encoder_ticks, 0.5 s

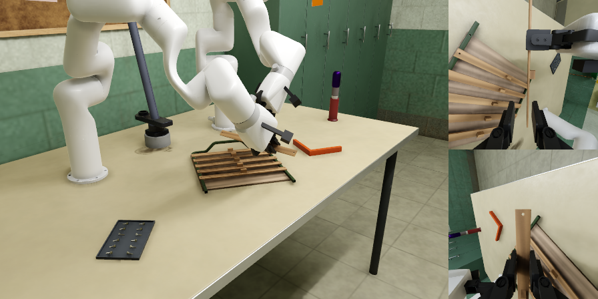R joints 21 22 0 113 64 47 -25, 555 -14 140, 1 71 -71, 0 -71 -71, 18. L joints 43 -2 -23 136 62 47 -25, 451 65 177, 1 -70 -71, 0 -71 70, 26. Camera 1127 -812 512, -64 68 -37, 73 68 -2
2287,2294,2052,3332,2773,2581,1761,18,2539,2028,1785,3601,2759,2583,1760,26

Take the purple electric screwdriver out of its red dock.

2379,2307,2025,3306,2526,2515,1775,0,2460,1867,1683,3637,2521,2704,1861,62
